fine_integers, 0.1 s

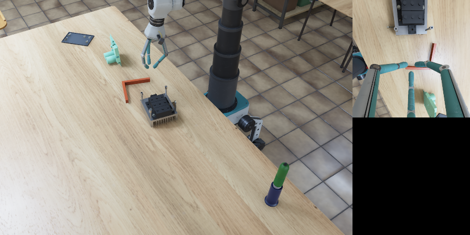R 483 42 138, 16 -3 -99, 71 -69 14, 22, tips 0 -17 199, 15 9 200, -16 9 199. Base. Camera 1099 1177 1141, -39 -58 -72, -84 54 1
48256,4240,13781,28008,11914,2007,2231,0,-1743,19950,1495,876,19950,-1551,894,19928,0,0,0

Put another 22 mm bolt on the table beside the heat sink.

50428,-2237,14412,29629,8119,1840,2170,0,-1796,19951,1439,816,19951,-1453,893,19928,1,12,-1
